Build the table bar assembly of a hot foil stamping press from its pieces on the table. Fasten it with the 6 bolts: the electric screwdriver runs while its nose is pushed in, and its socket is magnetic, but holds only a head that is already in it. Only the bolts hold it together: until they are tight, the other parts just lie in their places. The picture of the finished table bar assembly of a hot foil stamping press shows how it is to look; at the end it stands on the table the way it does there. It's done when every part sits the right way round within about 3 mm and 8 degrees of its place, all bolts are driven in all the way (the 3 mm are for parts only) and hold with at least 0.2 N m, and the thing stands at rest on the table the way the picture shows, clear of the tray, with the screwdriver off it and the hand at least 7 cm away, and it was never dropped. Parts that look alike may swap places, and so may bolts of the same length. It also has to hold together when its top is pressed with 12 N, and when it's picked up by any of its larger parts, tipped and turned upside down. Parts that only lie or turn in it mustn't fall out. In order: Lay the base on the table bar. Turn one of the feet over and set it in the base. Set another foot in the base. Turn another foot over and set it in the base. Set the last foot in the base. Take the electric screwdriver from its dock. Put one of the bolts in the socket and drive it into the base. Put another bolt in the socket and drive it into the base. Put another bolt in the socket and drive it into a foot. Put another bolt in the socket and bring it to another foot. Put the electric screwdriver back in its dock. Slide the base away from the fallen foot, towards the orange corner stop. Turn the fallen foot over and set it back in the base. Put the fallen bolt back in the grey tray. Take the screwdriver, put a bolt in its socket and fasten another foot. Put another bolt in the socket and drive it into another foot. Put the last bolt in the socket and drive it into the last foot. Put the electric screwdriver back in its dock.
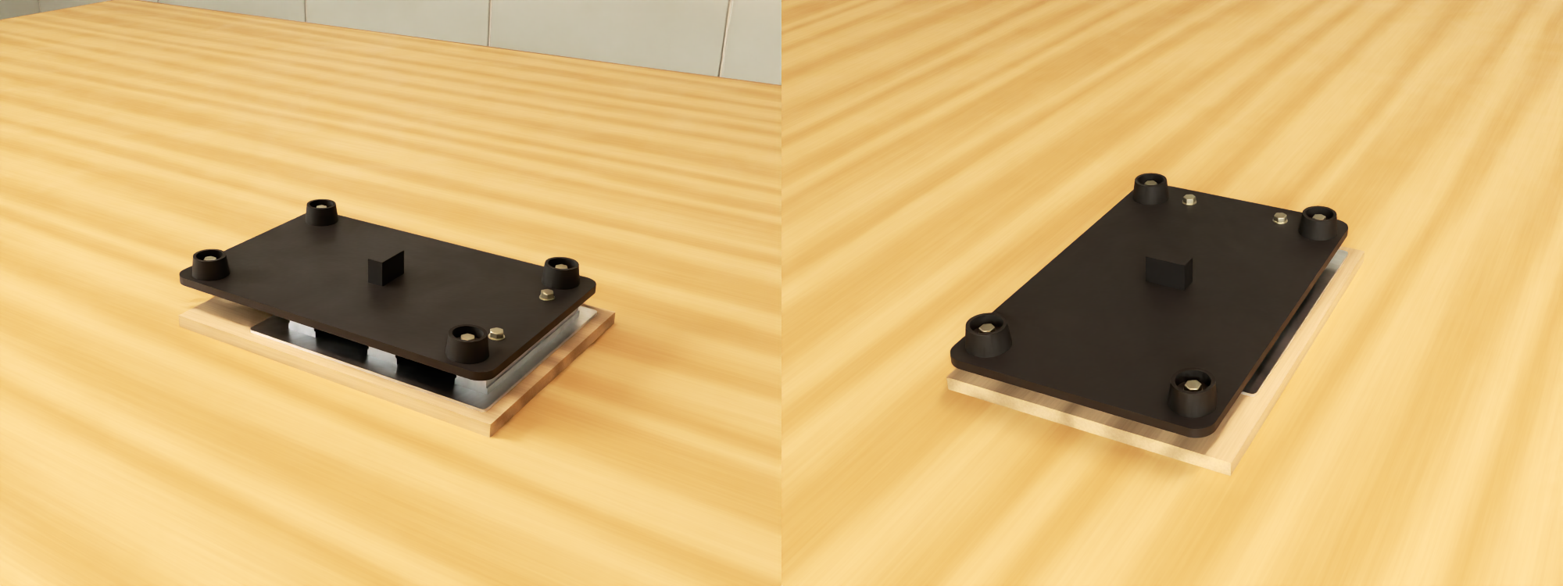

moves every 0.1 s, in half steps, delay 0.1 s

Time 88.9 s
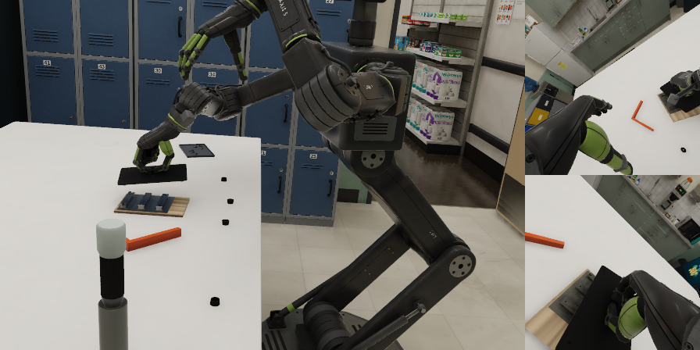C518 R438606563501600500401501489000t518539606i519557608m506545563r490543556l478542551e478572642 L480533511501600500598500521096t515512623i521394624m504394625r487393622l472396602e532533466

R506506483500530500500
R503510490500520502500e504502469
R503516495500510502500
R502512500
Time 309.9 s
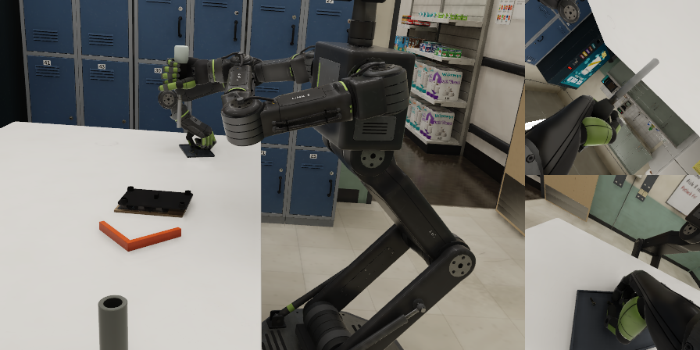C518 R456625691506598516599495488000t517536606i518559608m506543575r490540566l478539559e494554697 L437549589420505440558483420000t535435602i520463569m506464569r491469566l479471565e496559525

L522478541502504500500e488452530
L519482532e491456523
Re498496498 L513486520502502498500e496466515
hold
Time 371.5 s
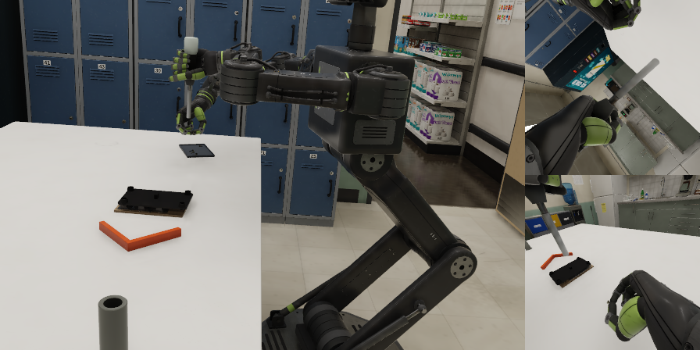C518 R454597633527571435408500461000t518540606i519553607m506544564r490542558l478541552e524552716 L441545597418505443556483419000t535434601i520463569m505464569r491469566l479471565e493539530

R501488476476494489500
R503488475476494489500
R502490473474494488500 Lt498495497
R502488473474494486500 Lr499489484
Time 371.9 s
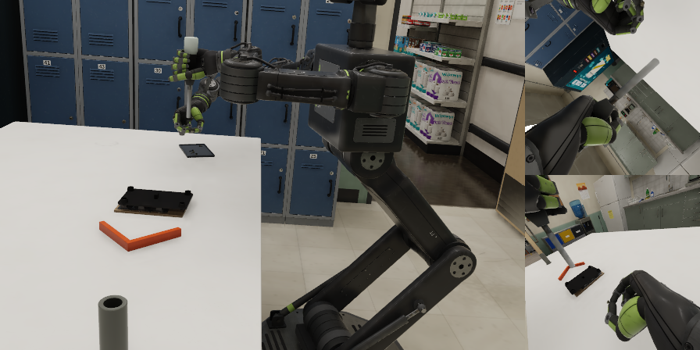C518 R454594628536555425410500457000t518540606i519553607m506544564r490542558l478541552e521558714 L441545597418505443556483419000t536435602i520463569m505464569r491469566l479471565e493538530

R502488471474494486500
R502488469472494486500
R501490467472494486500 Ll499488482
R503492467471496484500
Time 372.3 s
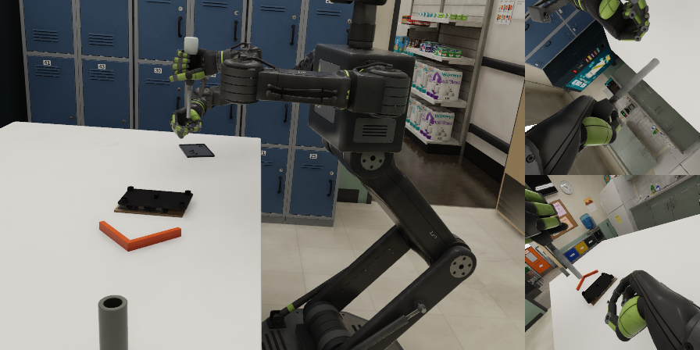C518 R454592622543537418412500453000t518540606i519553607m506544564r490542558l478541552e519566710 L441545597418505443556483419000t535435602i520463569m505464569r491469566l479471565e493538530

R504490469471498484500e498556474
R504488469471500484500e502562469
R506488469471500484500e505562467
R506488469473500484500e509560462
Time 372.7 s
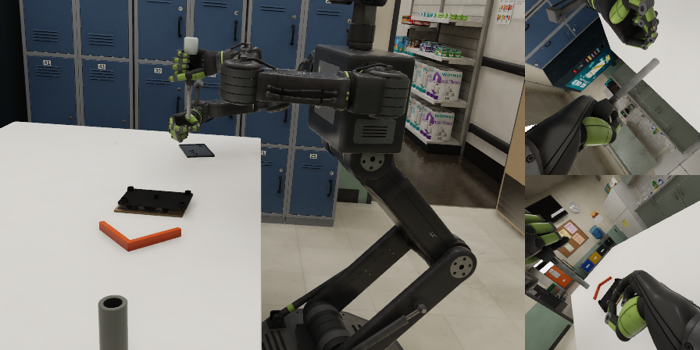C518 R454589616548513413413500452000t518540606i519553607m506544564r490542558l478541552e518578704 L441545597418505443556483419000t535435602i520463569m505464569r491469566l479471565e493538530

R506490469473500484500 Lm501493488
R508490469471500484500e514558456
R508490471474500486500e518560453
R506490475478500487500e516552457
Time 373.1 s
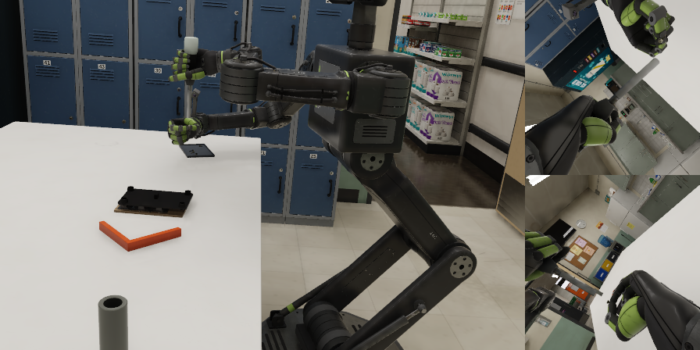C518 R455586609548488413413500451000t518540606i519553607m506544564r490542558l478541552e520590696 L441545597418505443556483419000t535435602i520463569m506464569r491469566l479471565e493538530

R505492481484500490500 Lm500493488
R504494485489500493500e508526473
R503496492493500497500
R501498496
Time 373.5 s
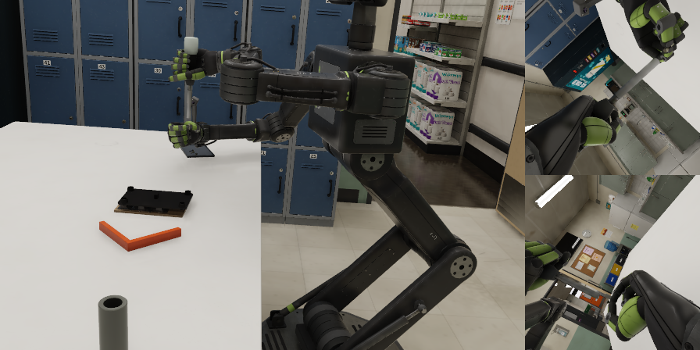C518 R456584605547473416413500451000t518540606i519553607m506544564r490542558l478541552e523599688 L441544597418505443556483419000t535435602i520463569m506464569r491469566l479471565e493538530

hold
hold
Lm499493488
hold
hold
Ll498489482
Lr500489483
hold
Lt498496496
Lm500493488r499489483
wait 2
Lt499496498
hold
L504500497t499496499l499488482
L504506497
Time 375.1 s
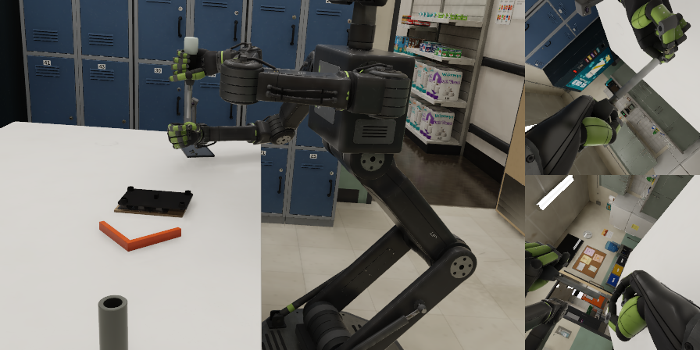C518 R455584605547472416413500451000t518540606i519553607m506544564r490542558l478541552e523600687 L441545597418505443556483419000t535435601i520463569m505464569r491469566l479471565e493538530

L504510497
L504510497
Lr498489483
hold
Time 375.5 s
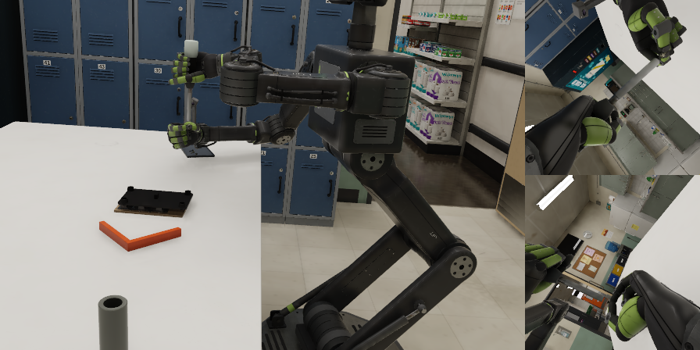C518 R455584605547472416413500451000t518540606i519553607m506544564r490542558l478541552e523600687 L441547597418505443556483419000t535435602i520463569m505464569r491469566l479471565e493540530

R504496497 L504496499
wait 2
R502498500
Lt498495497
Lr499489483
hold
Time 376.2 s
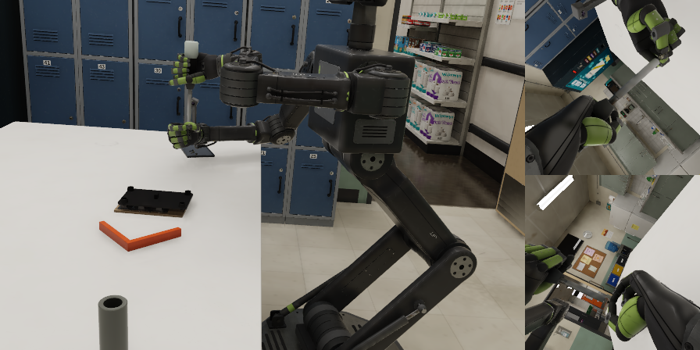C518 R455584605547472416413500451000t518540606i519553607m506544564r490542558l478541552e523600687 L441547597418505443556483419000t535434601i520463569m506464569r491469566l479471565e493540530

hold
hold
Lm501493488l498489482
Lt498495496
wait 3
L504498497m500493488
L504502499
L504504499t499496498
L502504500l499488482
L502502500
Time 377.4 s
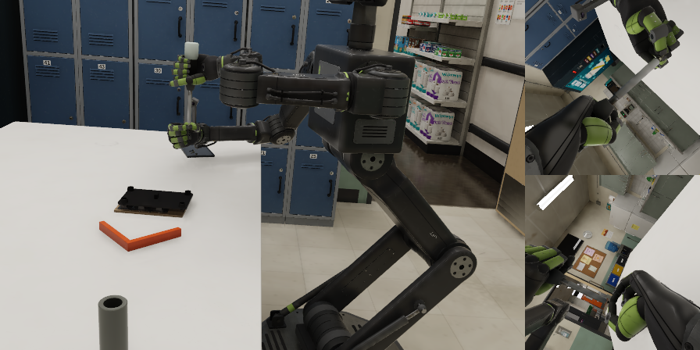C518 R455584605547472416413500451000t518540606i519553607m506544564r490542558l478541552e523600687 L441548597418505443556483419000t535434601i520463569m506464569r491469566l479471565e493540530

L504500499m499493488
Rt500503498 L504498499
L502498500
L500498500
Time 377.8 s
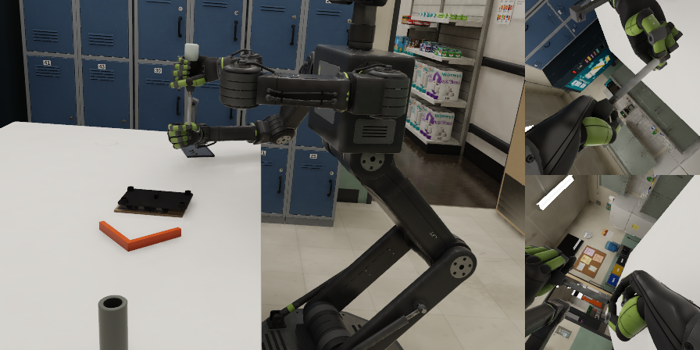C518 R455584605547472416413500451000t518540606i519553607m506544564r490542558l478541552e523600687 L441549597418505443556483419000t535435602i520463569m505464569r491469566l479471565e493541530

L500498498
L501498496
L503498493i502492487
L505496495
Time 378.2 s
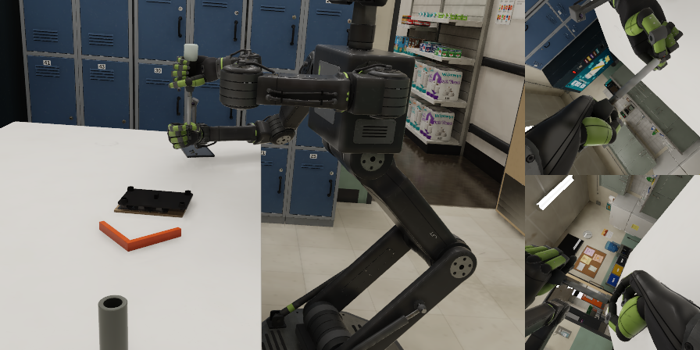C518 R455584605547472416413500451000t518540606i519553607m506544564r490542558l478541552e523600687 L441549597418505443556483419000t535435602i520463569m505464569r491469566l479471565e493541530

L506496497
L506496499m500493488
L506498501
hold
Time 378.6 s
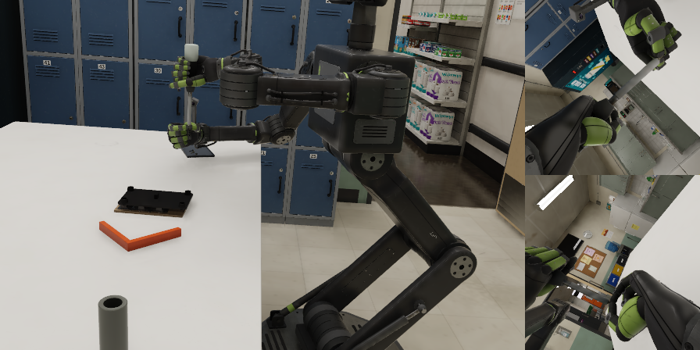C518 R456584605547472416413500451000t518540606i519553607m506544564r490542558l478541552e523600687 L442549597418505443556484419000t535435602i520463569m505464569r491469566l479471565e493541530

Ll498489482
Li501492487
hold
hold
L504496499
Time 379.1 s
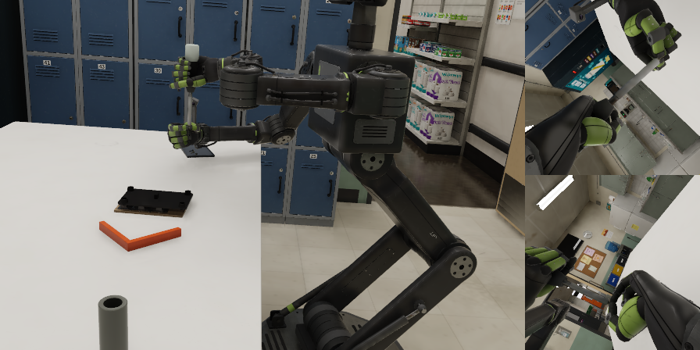C518 R455584605547472416413500451000t518540606i519553607m506544564r490542558l478541552e523600687 L442549597418505443556483419000t535435602i520463569m505464569r491469566l479471565e493541530

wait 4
Ll499488482
Rt501506497i501495497m500500501 Lm501493488
Rt502511494i502490494
Rt503516490i503486490
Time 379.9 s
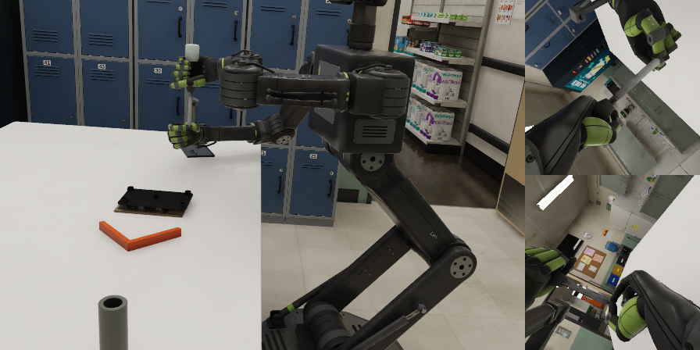C518 R455584605547472416413500451000t518540606i519553607m506544565r490542558l478541552e523600687 L442549597418505443556483419000t535435602i520463569m506464569r491469566l479471565e493541530

Rm500500499r499500499l500501499 Lt498496498
Ri503485490m500501498
Rr500501499 Lr500489484
Rr500501499 Lm500493488
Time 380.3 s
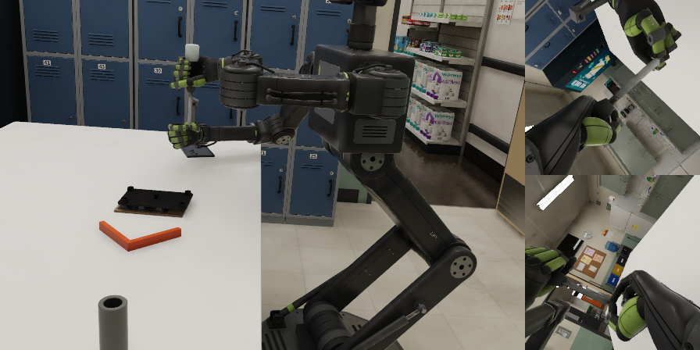C518 R455584605547472416413500451000t518540606i519553608m506545563r490542557l478542551e523600687 L442549597418505443556483419000t535435602i520463569m506464569r491469566l479471565e493541530

hold
L502500498
L500502498500500500500r499489483
L500504498m499493488
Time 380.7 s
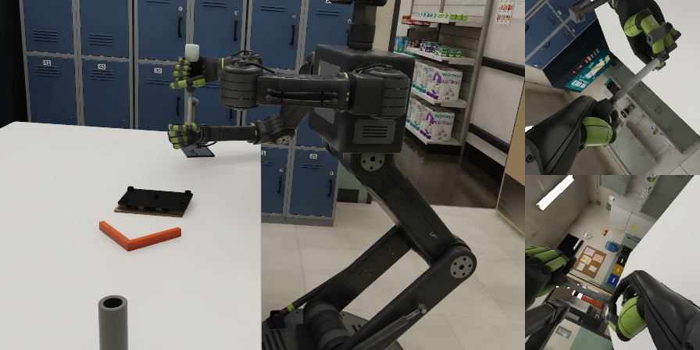C518 R455584605547472416413500451000t518540606i519553608m506545563r490543556l478542551e523600687 L442549597418504443556483419000t535435602i520463569m506464569r491469566l479471565e493541530

L502506500
L502506500500500502500
L504506499
Rt503516489
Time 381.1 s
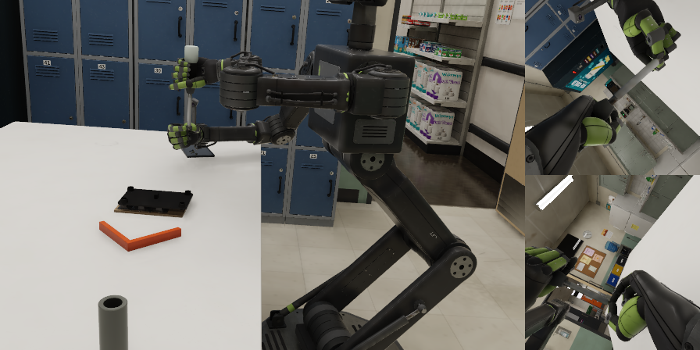C518 R455585605547472416413501451000t517540606i519553608m506545563r490543556l478542551e523600687 L441550597418504443556483419000t535435602i520463569m505464569r491469566l479471565e493542530

Lt499495497
L502498498500500500500r498489483
L502494498
L502492500500500500500
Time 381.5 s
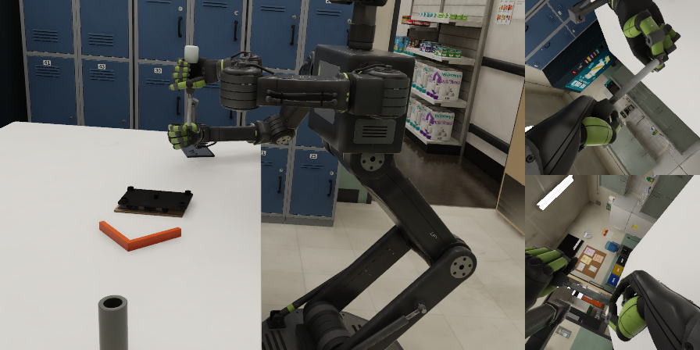C518 R455584605547472416413500451000t517540606i519552608m506545563r490543556l478542551e523600687 L441550597418505443555483418000t535435602i520463569m505464569r491469566l479471565e493542530

L502492500m500493489
hold
Ri503486489
L504496499502500500500
hold
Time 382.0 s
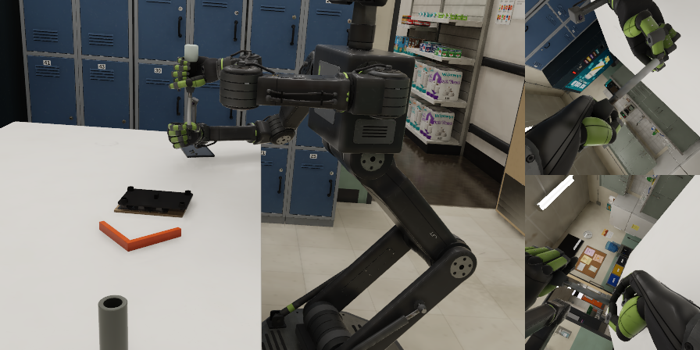C518 R455584605547472416413500451000t517540606i519552608m506545563r490543556l478542551e523600687 L441550597418505443555483418000t535435602i520463569m505464569r491469566l479471565e493541530

Lr499489484l498489483
Rt503513492i502489492m500500499r500500499l500500499 Lm501493488
Rt503510494i502491494
Rt502507496i501494496
Rt502506497i501495496
Rt502505498i501496497
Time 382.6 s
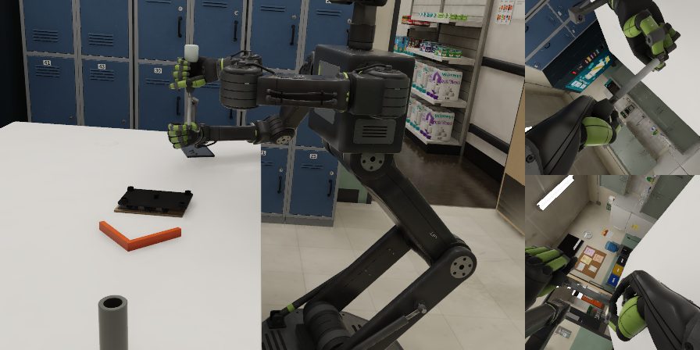C518 R455584605547472416413500451000t518540606i519552608m506545562r490543556l478542550e523600687 L441550597418505443555483418000t535435602i520463569m506464569r491469566l479471565e493541530

Rt501504498
R502500498i501497498m500500501r500500501l501500501 Lt498495497m500493488l499488482
R502506500t501503499m500500502
R502512500m500499502r500499502l501499502e506514485
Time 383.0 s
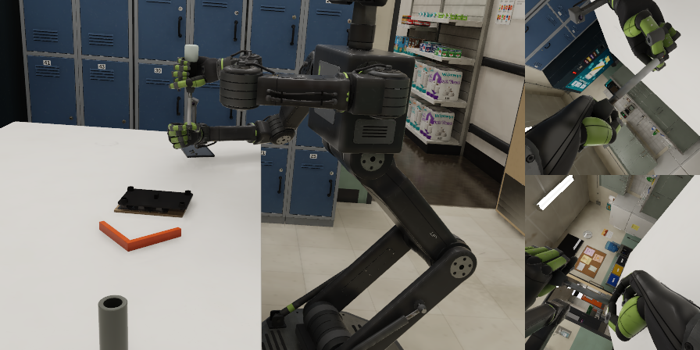C518 R455584605547472416413500451000t519540606i519553608m506545563r490543556l478542551e523600687 L441550597418505443555483418000t535435602i520463569m506464569r491469566l479471565e493541530

R502512500m500499502
R502512498t500502499i500498499m500499502r500499502l500499502
R502510500t500502499m500500502 Lm499493489r499489483
R502510500t499502499m500500502r500500501
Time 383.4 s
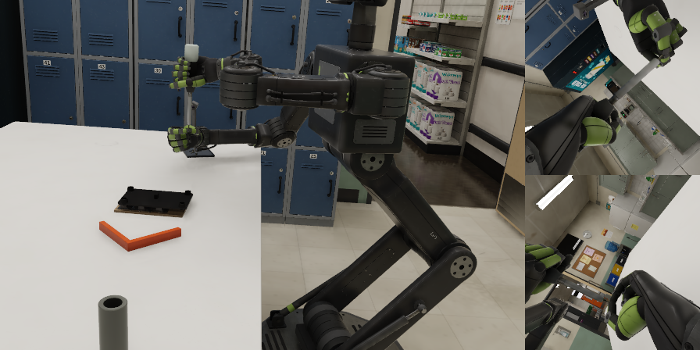C518 R455587605547472416413500451000t519541606i520551607m506544565r490542558l478541553e524602685 L441549597418505443555484418000t535435602i520463569m506464569r491469566l479471565e493541530

Rr500500501l501500501
R504494497m500500501
hold
R502496500
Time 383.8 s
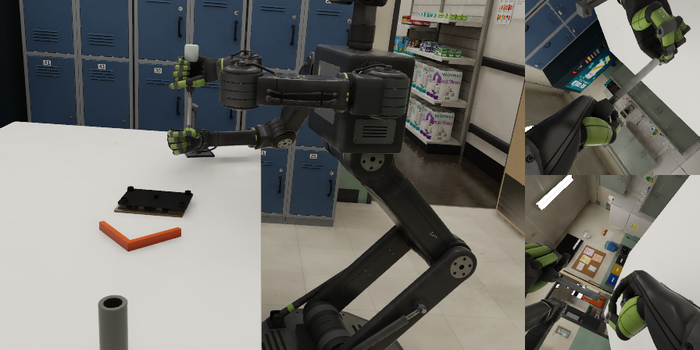C518 R455589605547472416413500451000t518541606i519552607m506544567r490542560l479540554e524602685 L441549597418505443555483418000t535435602i520463569m505464569r491469566l479471565e493541530

hold
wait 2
R502498498m500500501 Lm500493488l498489482
R503500495r500500501
R503500495
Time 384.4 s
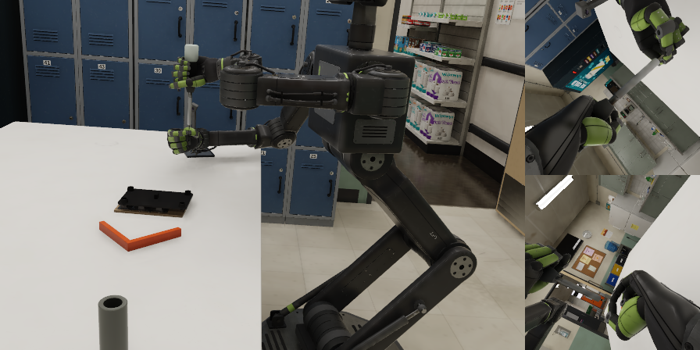C518 R455589605547472416413500451000t518541606i519552607m507544568r490542560l479540554e524602684 L441549597418505443555483418000t535435602i520463569m505464569r491469566l479471565e493541530

hold
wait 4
Rl500500501
Ll499488482
hold
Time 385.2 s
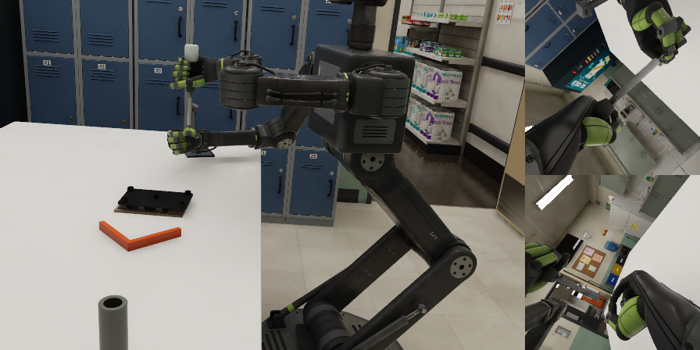C518 R455589605547472416413500451000t518541606i519552607m507544568r490542561l479540555e524602684 L441549597418505443555483418000t535435602i520463569m505464569r491469566l479471565e493541530

hold
Lm501493488
hold
hold
Lt499494496
hold
Lm500493489
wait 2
Ri500498500
R501498506507500503500t500508495i501493496 L497500490t498495497m499493488
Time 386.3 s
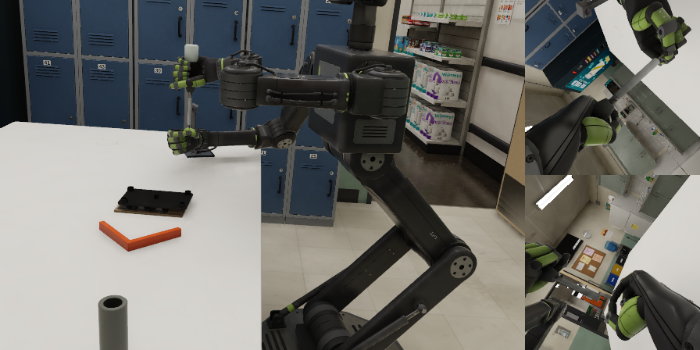C518 R455589605547472416413500451000t518541606i519552607m507544568r490542561l479540555e524602684 L441549597418505443555483418000t536434602i520463569m506464569r491469566l479471565e493541530

R502500514516500510500t502514491i503487492m500500499r500500499l500500499 L489504477502498500500
R501500522524500515500t502516489i503486490m500500498r500500498l500500498 L480510462
R498500531531500520500t503520486i504483487m500500497r500501497 L473516451500496500500
R499498538538500523500t503518487i504484488m500500497l500501498 L467520442500496500500
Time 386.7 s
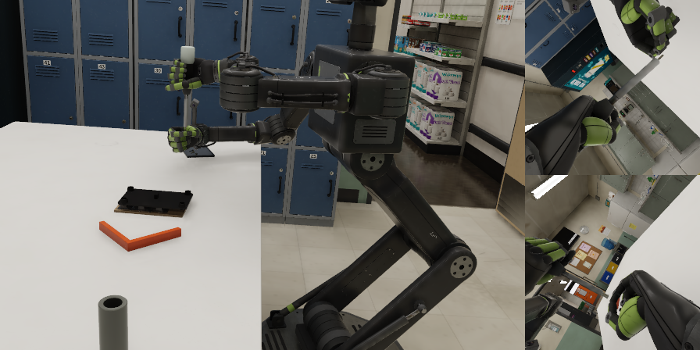C518 R455590608548484414413500451000t518542606i519551607m507544567r490542560l478540554e524599689 L439551593418505442556484419000t535435602i520463569m505464569r491469566l479471565e494543526

R502498542542500524500t503521485i504482486r500500498 L464522434502494498500l498489482
R500500542542496526500t503517487i504485488m499500500r500499500l500500499 L462524433502494498500
R497500539540486525500t501509494i502492495m500498503r500498503l501498503 L462526435500496500500e512510456
R498498531536476523500t500498499i500503500m500499508r500499507l501497504 L462530433500496500500
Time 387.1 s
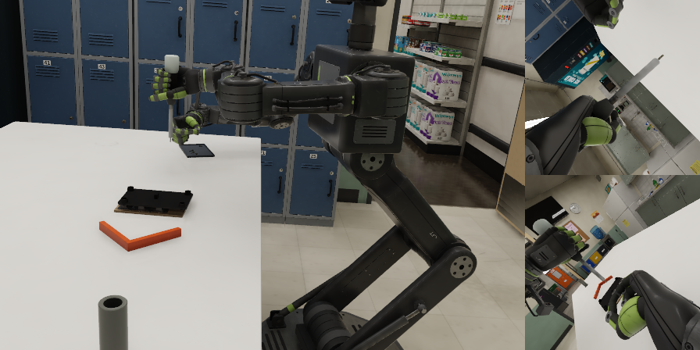C518 R455592617549519415413499450000t518542606i519551607m506544564r490542557l478541552e522587699 L430557580421505439560484421000t535435602i520463569m505464569r491469566l479471565e495546516

R498498527530466524500t499495500i499505500m500500506r500499506l500499506 L463536428502494500500
R499498522525462523500m500500504r500500504l500500504 L463540428502494500500m500493489
R501498520523460523500m500500502r500500502l500501503 L462542433502494500500
R501500522522460525500i500502500m500500502r500500502 L465542438502494500500e513516476
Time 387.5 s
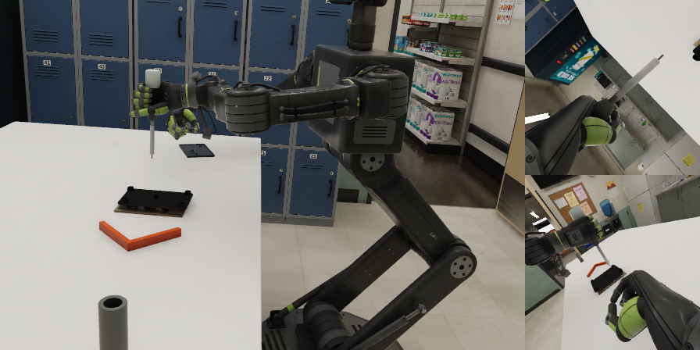C518 R454593624560547435427499432000t517539606i519555607m506543571r490540564l478539558e512580699 L421565565424505436563484424000t535435602i520463569m505464569r491469566l479471565e499550507

R501502522520460527500l500500501 L470540446
R503502522516460530500m500501502 L478538459500498498500l499488482
R503502522514460530500 L488536473500498498500
R503502522512460531500 L496528488
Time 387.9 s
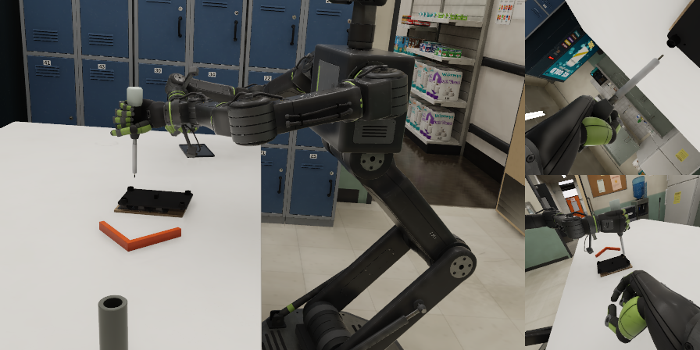C518 R455595630564567463451498413000t517537606i519557607m506543573r490540566l478539560e503577695 L414575553426505433565484426000t535435602i520463569m505464569r491469566l479471565e501554502

R505504520511460533500t501499500 L502522498
R505504521509462533500 L502510502502500500500
R503504522507462533500 L504502499t498496497
R503504522503460534500 Lm501493488
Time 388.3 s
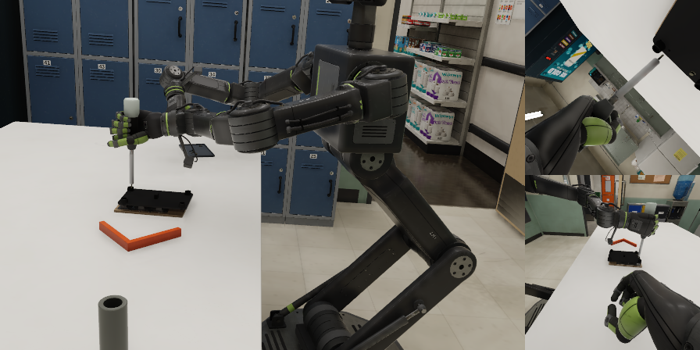C518 R454597637550586490483498401000t518537606i519557608m506544574r490540566l478539560e499574693 L413581552426505433566484427000t535435602i520463569m505464569r491469566l479471565e502557503

R505504520499460533500t500499500i500501500
R507506521499460533500 Lt499496498
R507508523497460533500e508490515
R506510525494458525500e502484514 L502496500r499489484
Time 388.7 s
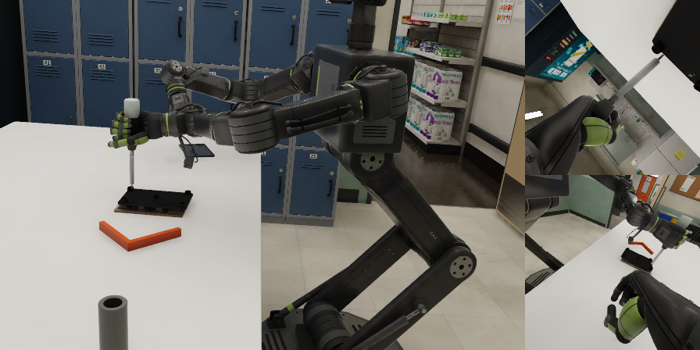C518 R454599642531595501511497401000t518536606i519558608m506544574r490540566l478539560e499573694 L413581552426505433566484427000t535435601i520463569m506464569r491469566l479471565e502557503

R502512526494454515500e490476503 Lm500493489
R498514529497450507500e479472495
R498514531498450502500e474472490
R501516532500450500500e476474487
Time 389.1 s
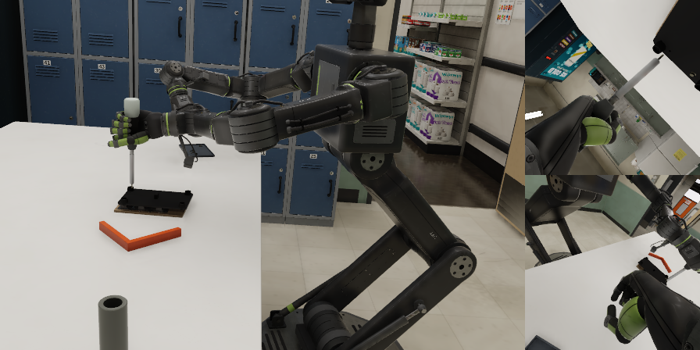C518 R454602648517598505545497411000t518536606i519558608m506544574r490540566l478539560e498568695 L413581552426505433566484427000t535435602i520463569m506464569r491469566l479471565e502557503

R501514532500448500500e476474485 Lm499493488
R501514532500448500500e478474485
R501516532500448500500e478466489 Ll498489482
R501516532500448500500e479458491
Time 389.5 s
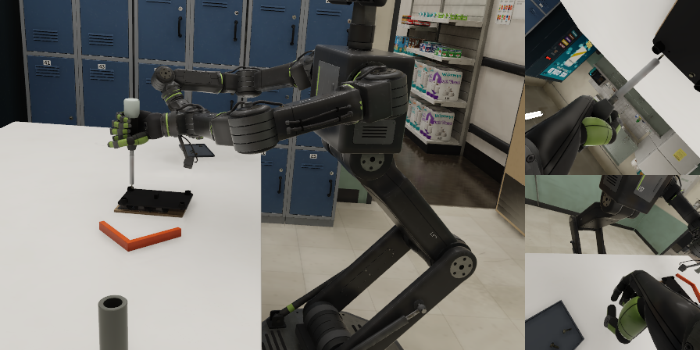C518 R453607656514598511575496434000t518536606i519558608m506544574r490540566l478539560e493562693 L413581552426505433566484427000t535435602i520463569m505464569r491469566l479471565e502557503

R503516534500448500500e483462492
R503514532500450500500e487468492
R502516530500450500500e489474492
R502514526500454500500e489478493
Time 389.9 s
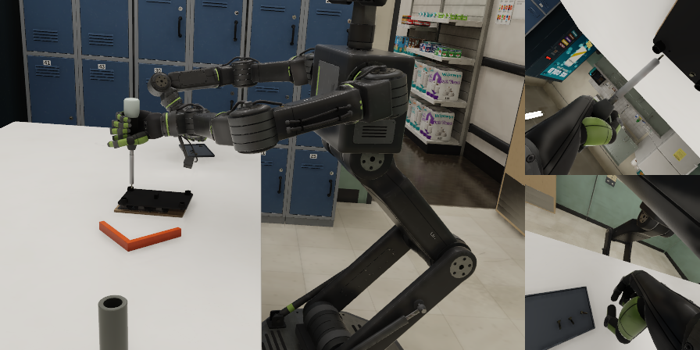C518 R453611664509598515595496468000t518536606i519558608m506544574r490540566l478539560e489554692 L413581552426505433566484427000t535435602i520463569m505464569r491469566l479471565e502557503

R499512522500460500500e491478493 Le498496502
R501508518500468500500e493480495
R504504514500476500500e495480497 Lm500493489
R505504509502486500500 Lt498495497
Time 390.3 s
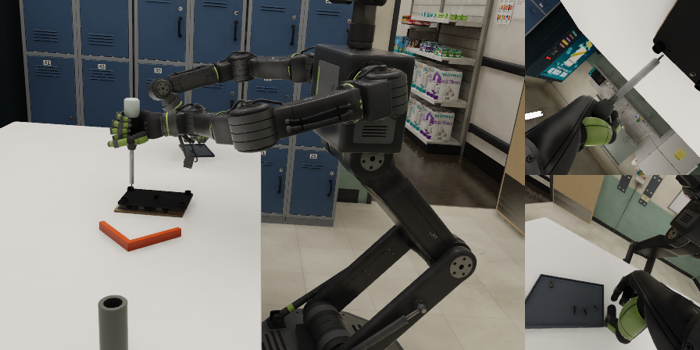C518 R453614669505599516600496499000t518536606i519558608m506544574r490540566l478539560e488549691 L413580552426504433566484427000t535435602i520463569m505464569r491469566l479471565e502557503

Ll499488482
hold
hold
hold
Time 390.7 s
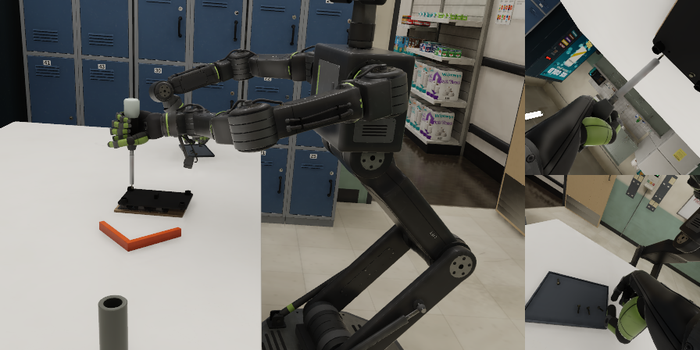C518 R453615671504598517600495505000t518536606i519558608m506544574r490540566l478539560e488548691 L413581552426505433566484427000t535435602i520463569m505464569r491469566l479471565e502557503

hold
Lr498489483
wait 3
Lm501493488
hold
hold
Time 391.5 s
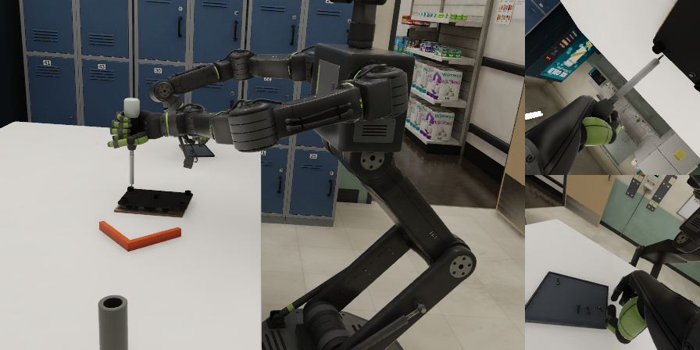C518 R453615671504598517600495505000t518536606i519558608m506544574r490540566l478539560e488548691 L413581552426505433566484427000t535435602i520463569m506464569r491469566l479471565e502557503

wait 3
L502500498m500493489r499489484
L499504496l498489482
L499508496
L500506498t499495497
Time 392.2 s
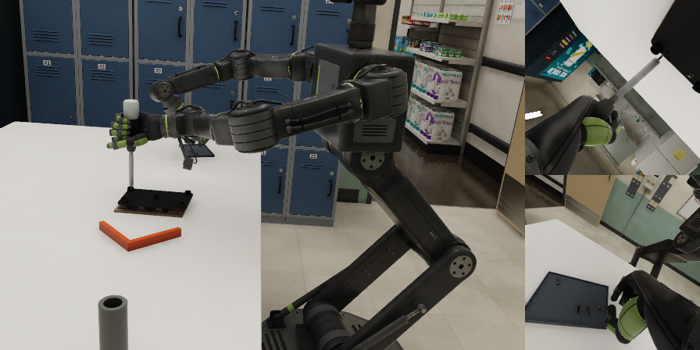C518 R453615671504598517600495505000t518536606i519558608m506544574r490540566l478539560e488548691 L412582551426505433566484427000t535435602i520463569m506464569r491469566l479471565e502557503

L502504498m499493488
L504502497
L504502497
hold
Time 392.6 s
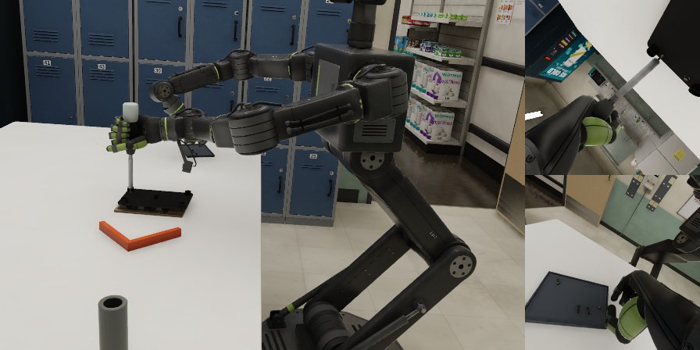C518 R453615671504598517600495505000t518536606i519558608m506544574r490540566l478539560e488548691 L412583551426505433566484427000t535435602i520463569m505464569r491469566l479471565e502558503

L502500498
Ll499488482
hold
hold
